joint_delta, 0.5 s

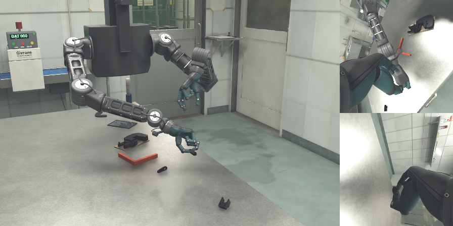R joints 61 10 -88 65 31 -17 -19, 661 110 69, 74 5 -67, 0 100 9, 4, tips 18 33 106, 19 60 107, 6 45 63, -10 43 56. L joints 43 32 -29 105 66 -95 -67, 552 170 249, 42 15 -89, 18 95 24, 46, tips 16 -27 125, 23 -88 129, 6 -88 126, -10 -40 62. Torso joints 350. Base. Camera 1928 -557 700, -87 39 -30, 41 91 -1

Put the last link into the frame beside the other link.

R282583735735205475566496t501508496i501492495m500500500r500500500 L639327372232400501558454t501480494i500527495m500525496r500499495 B500500500
